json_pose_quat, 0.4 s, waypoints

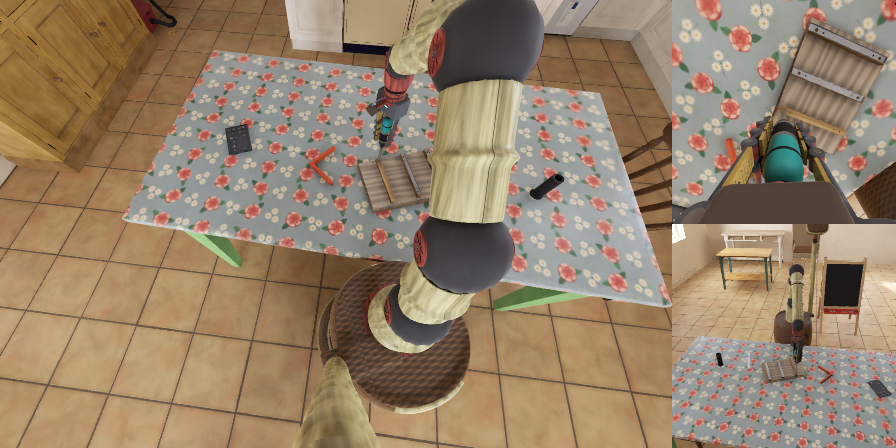R 586 -189 928, 1 -1 -100, -95 -33 -1, 34. Base. Camera 34 171 1632, 38 -13 -91, -31 -95 0
{"arm": {"position": [0.586, -0.189, 0.928], "rotation": [0.002, 0.814, -0.580, 0.009], "gripper": 0.034}, "base": [0.000, 0.000, 0.000]}

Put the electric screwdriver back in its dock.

{"arm": {"position": [0.586, -0.189, 0.926], "rotation": [0.003, 0.819, -0.574, 0.006], "gripper": 0.000}}
